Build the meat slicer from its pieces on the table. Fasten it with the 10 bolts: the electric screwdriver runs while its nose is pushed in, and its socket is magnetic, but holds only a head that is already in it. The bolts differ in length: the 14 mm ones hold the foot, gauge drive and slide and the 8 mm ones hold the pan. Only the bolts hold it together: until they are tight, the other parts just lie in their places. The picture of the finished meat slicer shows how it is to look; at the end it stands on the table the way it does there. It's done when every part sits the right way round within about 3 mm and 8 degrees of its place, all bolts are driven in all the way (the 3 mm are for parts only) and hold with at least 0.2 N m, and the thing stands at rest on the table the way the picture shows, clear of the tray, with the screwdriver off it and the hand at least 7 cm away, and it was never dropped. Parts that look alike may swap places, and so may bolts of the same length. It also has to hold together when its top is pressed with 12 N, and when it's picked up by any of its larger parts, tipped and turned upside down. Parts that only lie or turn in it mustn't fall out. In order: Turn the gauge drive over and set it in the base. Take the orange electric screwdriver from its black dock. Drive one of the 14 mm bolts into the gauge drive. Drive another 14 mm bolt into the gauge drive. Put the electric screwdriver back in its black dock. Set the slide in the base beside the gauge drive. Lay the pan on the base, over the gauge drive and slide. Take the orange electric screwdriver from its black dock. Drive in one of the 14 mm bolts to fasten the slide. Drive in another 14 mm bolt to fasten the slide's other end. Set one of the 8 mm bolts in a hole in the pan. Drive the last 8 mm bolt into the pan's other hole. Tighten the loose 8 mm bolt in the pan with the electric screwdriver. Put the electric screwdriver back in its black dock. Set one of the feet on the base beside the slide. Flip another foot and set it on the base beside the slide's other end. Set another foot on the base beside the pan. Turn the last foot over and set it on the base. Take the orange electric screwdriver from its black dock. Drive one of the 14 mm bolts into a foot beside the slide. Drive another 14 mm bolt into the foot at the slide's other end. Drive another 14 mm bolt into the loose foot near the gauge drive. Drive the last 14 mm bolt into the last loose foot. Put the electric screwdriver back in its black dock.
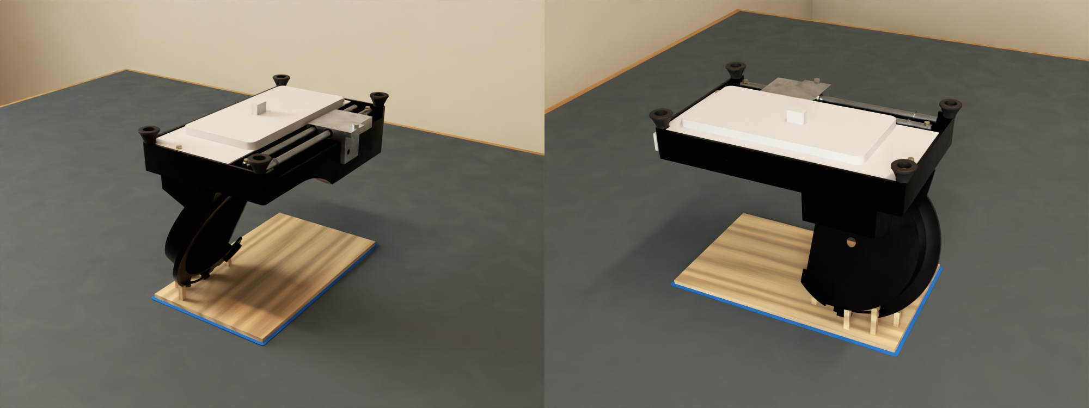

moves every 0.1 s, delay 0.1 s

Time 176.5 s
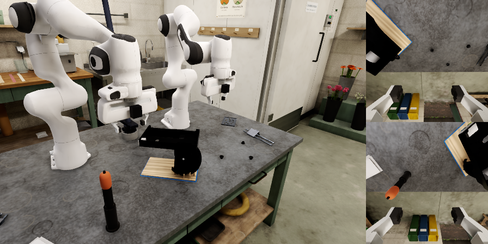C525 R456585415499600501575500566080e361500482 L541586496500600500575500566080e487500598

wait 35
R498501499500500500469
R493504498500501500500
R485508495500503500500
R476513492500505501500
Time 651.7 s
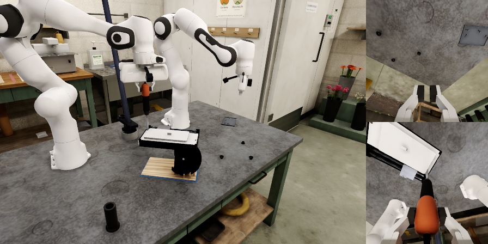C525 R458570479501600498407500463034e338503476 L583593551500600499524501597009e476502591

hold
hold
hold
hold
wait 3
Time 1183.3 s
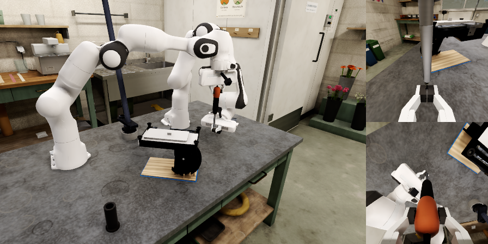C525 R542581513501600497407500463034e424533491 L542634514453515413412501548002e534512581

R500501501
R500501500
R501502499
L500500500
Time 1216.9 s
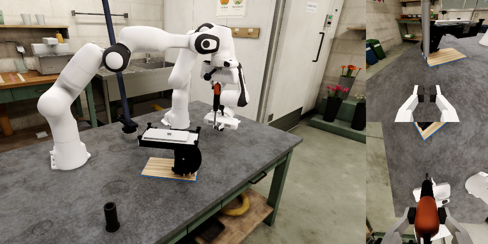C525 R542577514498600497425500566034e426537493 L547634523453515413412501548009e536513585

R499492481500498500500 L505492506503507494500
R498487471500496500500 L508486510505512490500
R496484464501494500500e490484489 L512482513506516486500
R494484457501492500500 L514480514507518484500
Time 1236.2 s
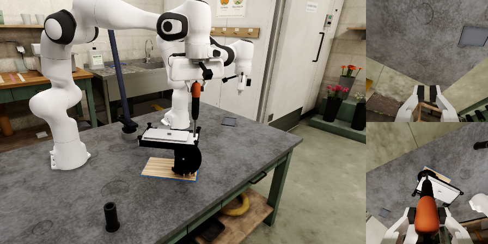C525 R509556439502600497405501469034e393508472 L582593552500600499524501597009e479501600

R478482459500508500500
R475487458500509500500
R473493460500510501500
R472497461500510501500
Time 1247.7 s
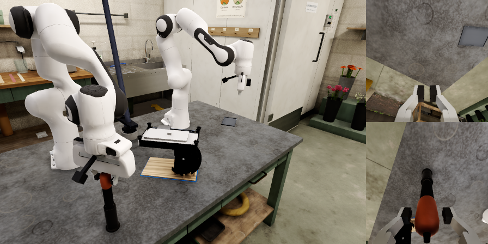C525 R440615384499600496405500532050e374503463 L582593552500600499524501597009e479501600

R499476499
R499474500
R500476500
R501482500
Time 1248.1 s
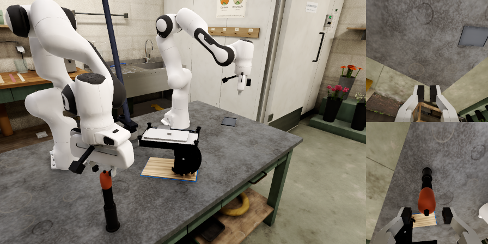C525 R439605383499600496405500532050e369502466 L582593552500600499524501597009e479501600

R500489500
R500496501
hold
hold
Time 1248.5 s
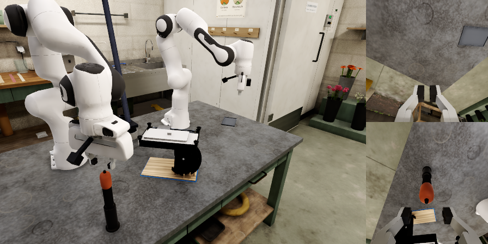C525 R440601383499600496405500532050e368501467 L582593552500600499524501597009e479501600

hold
hold
hold
hold
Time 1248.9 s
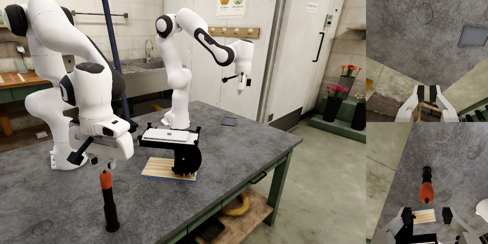C525 R440601383499600496405500532050e368501467 L582593552500600499524501597009e479501600

hold
hold
hold
hold
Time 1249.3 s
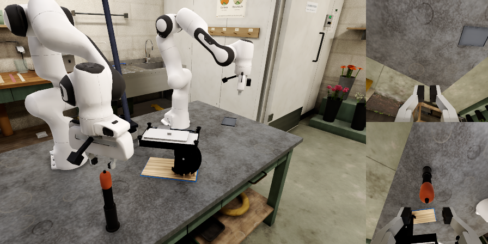C525 R440601383499600496405500532050e368501467 L582593552500600499524501597009e479501600

done
